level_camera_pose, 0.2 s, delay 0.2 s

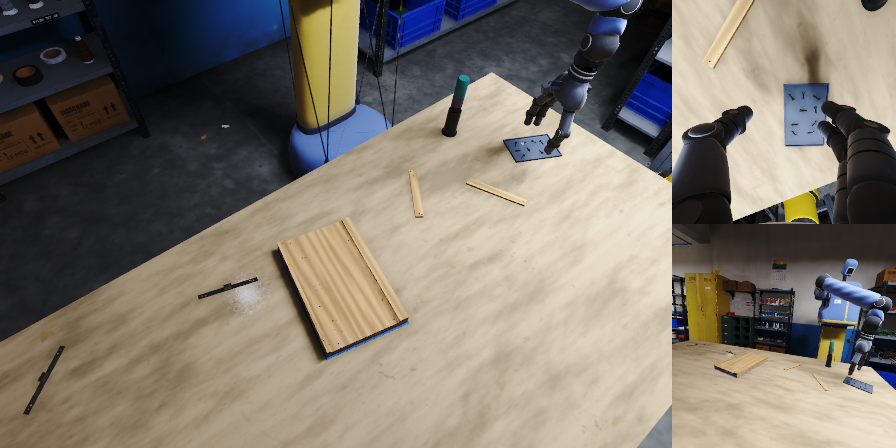R 581 842 945, -13 99 -3, -11 2 99, 93, tips 0 -55 183, 15 60 184, -15 60 184. Base. Camera 954, 0 80 60, 100 -1 0
R645710486487599497489502599093t500500500i500500500m500500500 B500500500

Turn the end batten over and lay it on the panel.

R637709483488599499504501600061t500518493i500482495m500482495
